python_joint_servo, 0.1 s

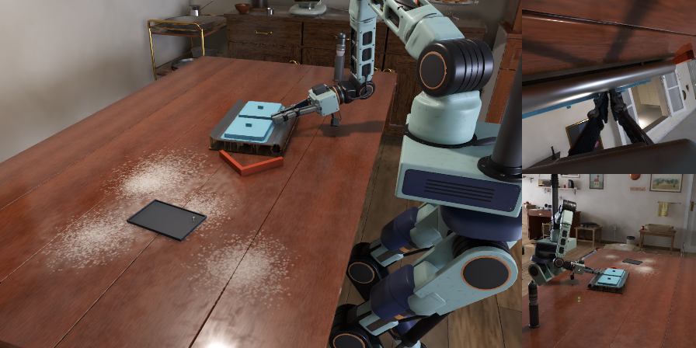R joints 49 62 -15 104 90 86 15, 473 -259 56, 81 51 -29, -54 84 -1, 6. Torso joints 305. Base. Camera 111 928 554, 29 -82 -49, -94 -33 0
arm.servo_j([0.860, 1.089, -0.263, 1.807, 1.579, 1.503, 0.261])
arm.gripper.move(0.006)
torso.move(0.305)
base.move(0.000, 0.000, 0.000)

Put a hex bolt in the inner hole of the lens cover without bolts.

arm.servo_j([0.860, 1.090, -0.262, 1.805, 1.578, 1.504, 0.264])
arm.gripper.move(0.021)
